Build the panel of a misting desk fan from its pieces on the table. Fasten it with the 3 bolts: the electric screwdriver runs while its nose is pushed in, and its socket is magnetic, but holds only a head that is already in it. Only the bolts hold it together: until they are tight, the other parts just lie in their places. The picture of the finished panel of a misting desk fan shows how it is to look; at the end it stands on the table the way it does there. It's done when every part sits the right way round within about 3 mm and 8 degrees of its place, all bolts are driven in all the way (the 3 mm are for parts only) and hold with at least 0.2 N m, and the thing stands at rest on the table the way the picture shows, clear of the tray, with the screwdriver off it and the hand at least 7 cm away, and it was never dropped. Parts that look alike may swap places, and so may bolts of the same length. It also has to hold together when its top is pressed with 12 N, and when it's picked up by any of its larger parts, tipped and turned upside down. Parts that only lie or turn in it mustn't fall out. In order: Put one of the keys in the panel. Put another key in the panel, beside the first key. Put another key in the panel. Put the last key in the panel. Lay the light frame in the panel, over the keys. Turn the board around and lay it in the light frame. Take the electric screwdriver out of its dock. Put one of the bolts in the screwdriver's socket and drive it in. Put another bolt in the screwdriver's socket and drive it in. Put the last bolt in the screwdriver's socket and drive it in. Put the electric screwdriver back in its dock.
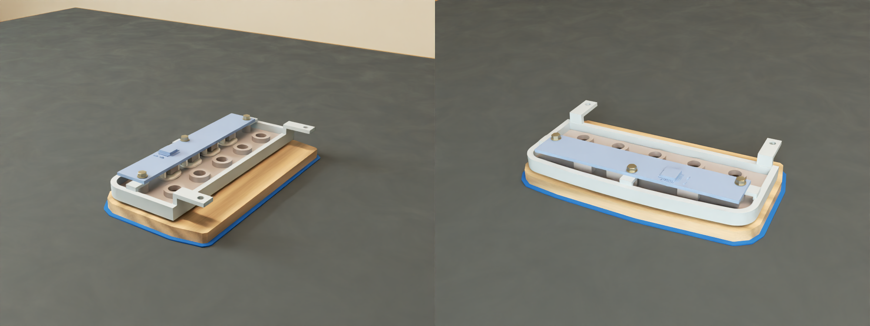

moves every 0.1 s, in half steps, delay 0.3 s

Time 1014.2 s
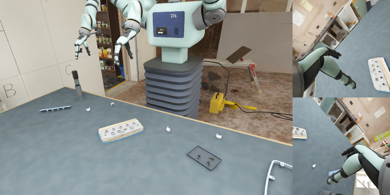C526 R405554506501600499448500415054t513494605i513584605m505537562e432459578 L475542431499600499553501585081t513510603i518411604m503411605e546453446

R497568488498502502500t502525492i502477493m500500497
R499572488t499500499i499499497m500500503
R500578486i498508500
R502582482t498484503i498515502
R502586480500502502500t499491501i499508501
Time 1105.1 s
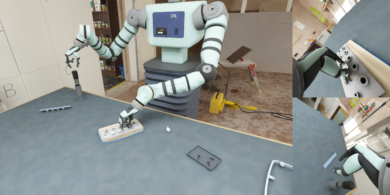C526 R390565501500600499405500469015t513520604i513559605m505536562e435566565 L467627432485599493589516542009t513476604i513447606m505463554e565565445

hold
hold
hold
hold
Lt500494498
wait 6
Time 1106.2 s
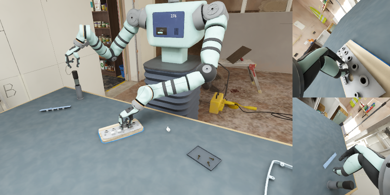C526 R390565501500600499405500469015t513520604i513559605m505536562e435566565 L467627432485599493589516542009t513476604i513447606m505463554e565565445

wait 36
Lt499494499
hold
Lt500494499
hold
hold
hold
hold
hold
hold
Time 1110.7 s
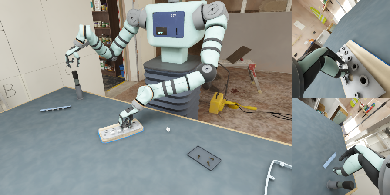C526 R390565501500600499405500469015t513520604i513559605m505536562e435566565 L467627432485599493589516542009t512477604i513447606m505463554e565565445

Lt501495499
Lt500498499i500503499
Lt500501500i500499500
Lt500501500
Lt500502500i500498500
Lt500503500i500498500
Lt500503500i500497500
Lt500503500
Lt500503500i500497500
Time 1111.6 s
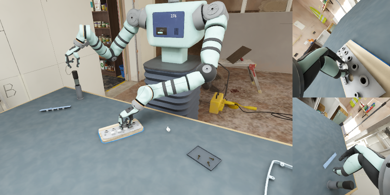C526 R390565501500600499405500469015t513520604i513559605m505536562e435566565 L467627432485599493589516542011t512478604i513445606m505463554e565565445

hold
L502496498500500502500t500501500i500497500
L504490498t500498500
L504482500t500499500i499496500
L510474501498502496500i500497500m500500502e506486483
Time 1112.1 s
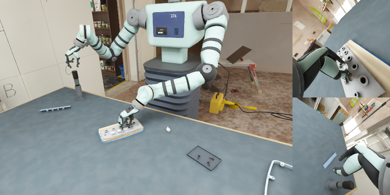C526 R390565501500600499405500469015t513520604i513559605m505536562e435566565 L467627432485599493589516542015t512481604i513444605m505463554e565565445

L516470502497506488500t501501500m500500505
L526470501496514477500t501502500i500498500m500500505
L538472502496522465500m500500505
L548476501497530457500t500502500m500500504
L554482500499538454500
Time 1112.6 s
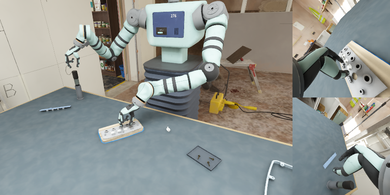C526 R390565501500600499405500469015t513520604i513559605m505536562e435566565 L469622432489599492591514540017t512481604i513439605m505463556e567562441

L558486500503546454500
L560490501509552459500
L558494500514556465500
L556494500517560472500
L556494500520562480500
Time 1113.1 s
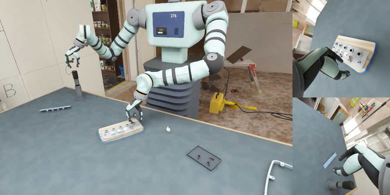C526 R390565501500600499405500469015t513520604i513559605m505536562e435566565 L483617432523596487597478510020t512483604i513438605m505463562e565549430

L558498500523560488500
L558502500526562497500
L558506500526562503500
L556512500525560509500
L556520502527560515500
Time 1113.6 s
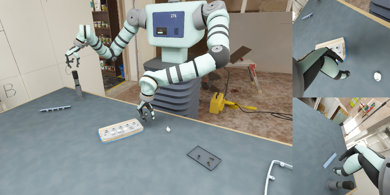C526 R390565501500600499405500469015t513520604i513559605m505536562e435566565 L498616432536592484579461453020t512483604i513438605m505463562e569543425

L552522500524556519500
L548518499522552522500
L540512498520544522500
L530508497514532520500
L520508500509518513500
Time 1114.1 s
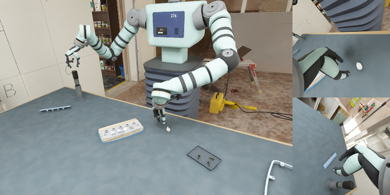C526 R390565501500600499405500469015t513520604i513559605m505536562e435566565 L513621432518598490541483410020t512483604i513438605m505463562e579547426

L510510501504508504500
L504506500
hold
hold
L502498500
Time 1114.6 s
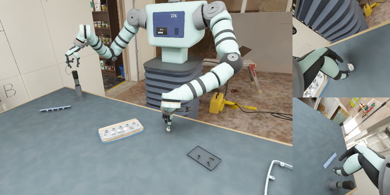C526 R391565501500600499405500469015t513520604i513559605m505536562e435566565 L519624432502600500517499402020t512483604i513438605m505463562e583551429

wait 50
L502498502t500499500i500501500
L504502502t500500501
L504508502502502502500
L506516505
L508520505502500502500t500499500
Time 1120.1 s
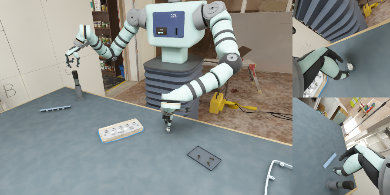C526 R390565501500600499405500469015t513520604i513559605m505536562e435566565 L519625432502600499517499402020t512483604i513438605m505463562e583551429

L506516505
L504510502500500502500
L504504502
hold
hold
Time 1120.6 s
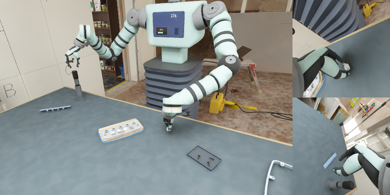C526 R390565501500600499405500469015t513520604i513559605m505536562e435566565 L520630433501600501517501401019t512483605i513439605m505463562e583554431

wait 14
Lt500495500i500504500
Li500505500
Lt500495500
Lt500495500i500505500
Lt500495500i500505500
Lt500500499i500501500
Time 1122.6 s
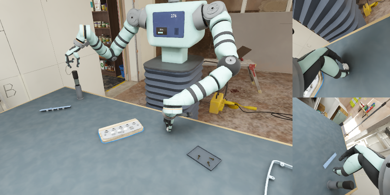C526 R390565501500600499405500469015t513520604i513559605m505536562e435566565 L521630433500600501517501401014t513479605i513441605m505463562e583554431

Lt501496499i501504499m500500499
Lt501494498i501506498m500500497
hold
Lt500493498i500506498m500500497
Lm500500497
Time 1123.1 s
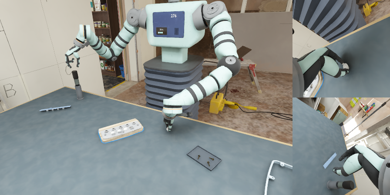C526 R390565501500600499405500469015t513520604i513559605m505536562e435566565 L521630433500600501517501401010t513476604i513445605m505463562e583554431

Li501506499
Lm500500497
hold
Li501507498m500500498
hold
